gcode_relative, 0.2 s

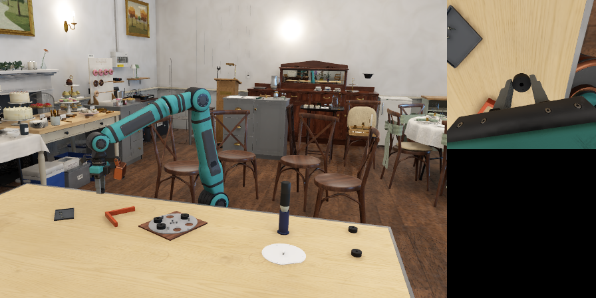R 336 -574 75, 0 0 -100, -96 27 0, 35. Base. Camera 2099 -322 671, -96 17 -23, 18 98 2

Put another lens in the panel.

G91 G1 X26.5 Y38.5 Z-0.6 A0.0 B0.1 C3.8 S31.2
